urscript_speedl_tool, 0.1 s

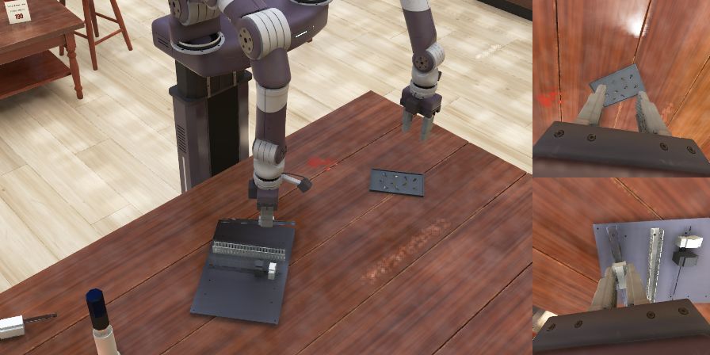R 8 1137 1217, -2 100 5, -3 5 -100, 19. L 410 1065 1487, 0 100 -1, 71 -1 -70, 49. Base. Camera 1218, 0 64 77, 100 -1 0

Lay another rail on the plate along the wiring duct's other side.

speedl(in_tool([-0.035, 0.020, 0.005, -0.11, 0.06, 0.35]), a=5) # right
rq_move(227) # right
speedl(in_tool([0.000, 0.000, 0.000, 0.00, 0.00, 0.00]), a=5) # left
rq_move(123) # left
set_base([0.000, 0.000, 0.00])
